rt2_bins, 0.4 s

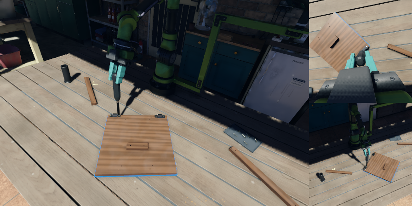R 371 -19 226, 36 1 -93, 3 -100 0, 29. Camera 792 431 593, -67 -40 -62, -57 82 8

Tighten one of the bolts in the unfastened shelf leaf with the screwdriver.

0 127 128 121 128 128 128 252
